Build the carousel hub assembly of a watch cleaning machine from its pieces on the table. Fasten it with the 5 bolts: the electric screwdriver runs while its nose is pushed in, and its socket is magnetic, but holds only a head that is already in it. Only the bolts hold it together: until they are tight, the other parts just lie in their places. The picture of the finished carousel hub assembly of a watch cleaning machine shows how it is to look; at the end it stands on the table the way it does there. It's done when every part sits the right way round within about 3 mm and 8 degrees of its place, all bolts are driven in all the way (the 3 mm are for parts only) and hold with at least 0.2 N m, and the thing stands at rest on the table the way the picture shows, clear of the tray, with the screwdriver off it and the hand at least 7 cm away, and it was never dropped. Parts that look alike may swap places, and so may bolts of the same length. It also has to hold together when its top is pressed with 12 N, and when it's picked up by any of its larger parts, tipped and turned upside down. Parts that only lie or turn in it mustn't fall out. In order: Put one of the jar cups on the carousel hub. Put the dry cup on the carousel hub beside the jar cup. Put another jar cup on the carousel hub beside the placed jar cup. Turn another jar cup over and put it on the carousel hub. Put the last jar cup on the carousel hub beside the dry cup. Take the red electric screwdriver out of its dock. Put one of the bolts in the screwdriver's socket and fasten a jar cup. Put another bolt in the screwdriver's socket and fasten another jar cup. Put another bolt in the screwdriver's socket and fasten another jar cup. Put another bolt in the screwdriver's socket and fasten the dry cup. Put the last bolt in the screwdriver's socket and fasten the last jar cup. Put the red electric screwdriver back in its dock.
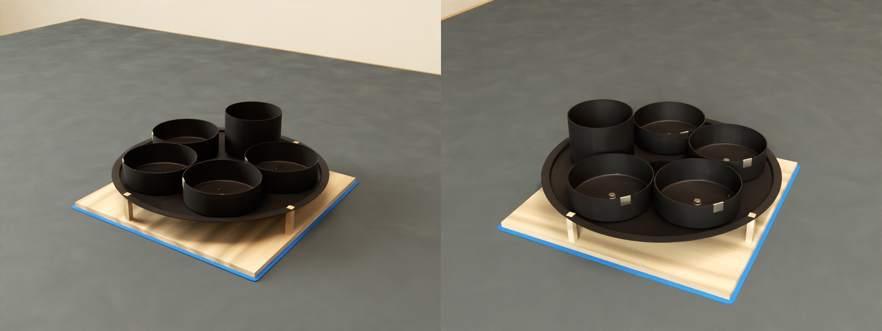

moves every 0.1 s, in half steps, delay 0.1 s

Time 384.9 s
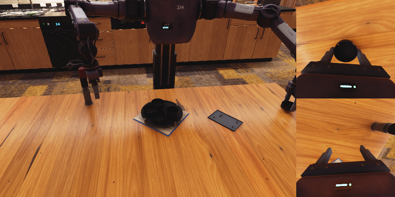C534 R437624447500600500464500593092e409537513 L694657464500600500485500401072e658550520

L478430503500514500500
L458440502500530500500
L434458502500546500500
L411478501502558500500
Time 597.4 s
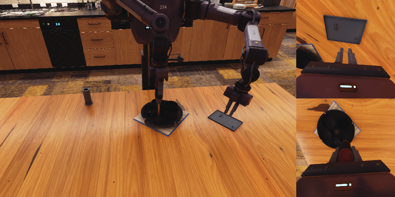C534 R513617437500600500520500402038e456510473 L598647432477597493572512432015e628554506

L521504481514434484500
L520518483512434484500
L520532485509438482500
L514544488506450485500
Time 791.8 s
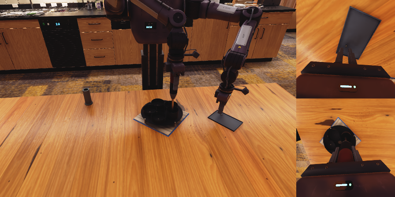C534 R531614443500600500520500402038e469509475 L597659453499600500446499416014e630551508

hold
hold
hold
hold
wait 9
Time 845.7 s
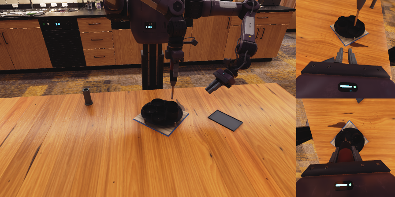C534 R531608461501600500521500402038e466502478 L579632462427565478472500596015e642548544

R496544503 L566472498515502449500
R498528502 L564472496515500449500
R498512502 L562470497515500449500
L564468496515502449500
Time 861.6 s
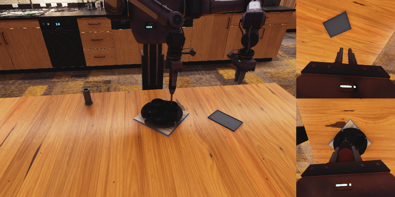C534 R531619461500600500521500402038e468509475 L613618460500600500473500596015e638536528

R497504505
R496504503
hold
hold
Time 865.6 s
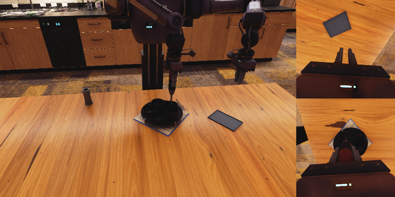C534 R531620461500600500521500402038e468509474 L613618460500600500473500596015e638536528

hold
R498498502
R501498504
R501498504
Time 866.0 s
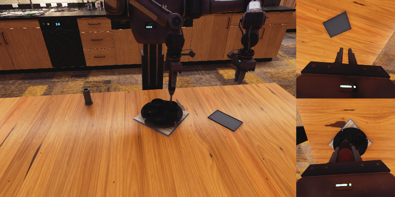C534 R531620461500600500521500402038e468509474 L613618460500600499473500596015e638536528

hold
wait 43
R496496501
hold
hold
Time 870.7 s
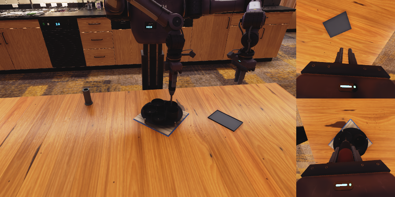C534 R531621461500600500521500402038e468510474 L613618460500600500473500596015e638536528

R498496502
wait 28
R498498502
R498500502
R498500502
R498502502
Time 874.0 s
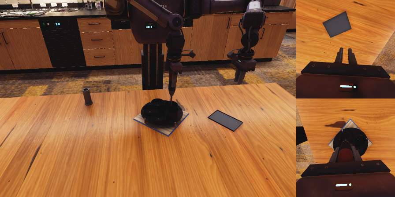C534 R531621461500600500520500402038e468510474 L613618460500600499473500596015e638536528

R498504502
R498506502
R498506502
R498506502
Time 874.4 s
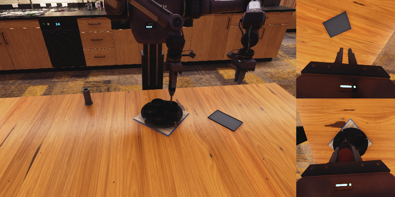C534 R531621461500600500520500402038e469510474 L613618460500600499473500596015e638536528

hold
R496506503
hold
hold
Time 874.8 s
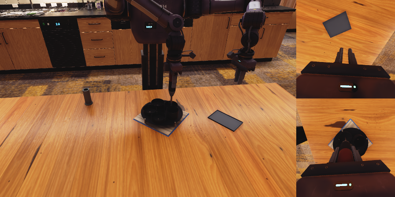C534 R531622461500600500520500402038e469510474 L613618460500600499473500596015e638536528

hold
R498506502
hold
R496506503
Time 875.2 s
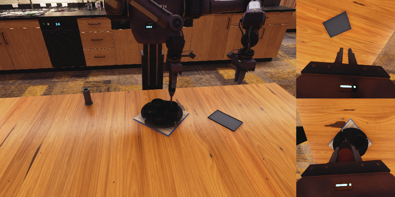C534 R531622461500600500520500402038e469511474 L613618460500600499473500596015e638536528

hold
hold
R497506505
hold
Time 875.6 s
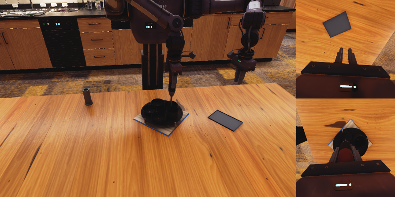C534 R531622461500600500521500402038e468511474 L613618460500600499473500596015e638536528

R496506503
hold
hold
hold
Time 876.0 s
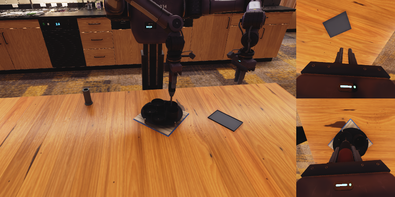C534 R531622461500600500521500402038e468511474 L613618460500600499473500596015e638536528

R496506503
hold
hold
R496506503
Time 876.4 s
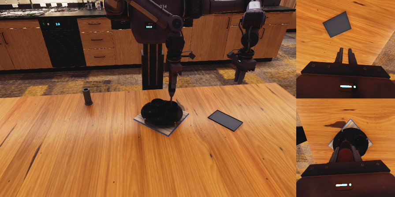C534 R531622461500600500521500402038e468511474 L613618460500600499473500596015e638536528

hold
hold
hold
hold
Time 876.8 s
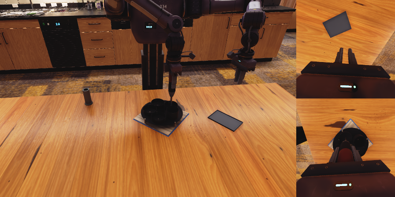C534 R531623461500600500521500402038e468511474 L613618460500600499473500596015e638536528

hold
hold
hold
hold
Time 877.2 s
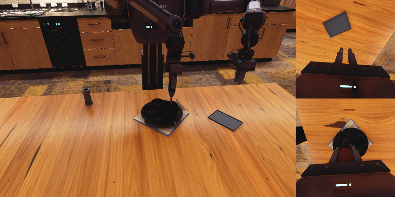C534 R531623461500600500521500402038e468511474 L613618460500600499473500596015e638536528

hold
hold
hold
hold
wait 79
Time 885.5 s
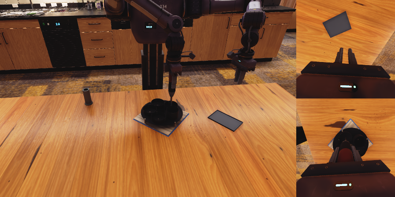C534 R531623461500600500521500402038e468511474 L613618460500600499473500596015e638536528

hold
hold
hold
hold
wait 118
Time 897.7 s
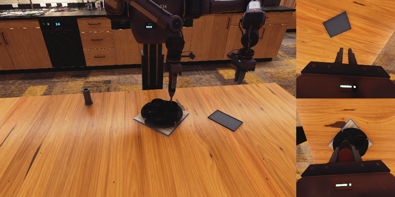C534 R531623461500600500521500402038e468511474 L613618460500600499473500596015e638536528

hold
hold
hold
hold
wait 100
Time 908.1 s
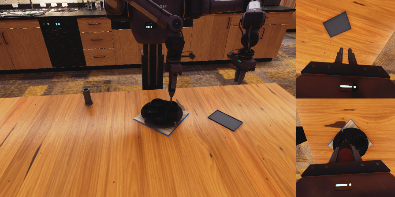C534 R531623461500600500521500402038e468511474 L613618460500600499473500596015e638536528

hold
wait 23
R496500503
R496490503
R496474503
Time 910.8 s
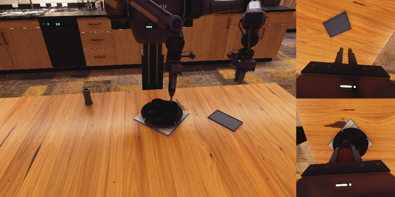C534 R531622461500600500521500402038e468511474 L613618460500600499473500596015e638536528

R496456503
R498440502
R495440505
R482448503
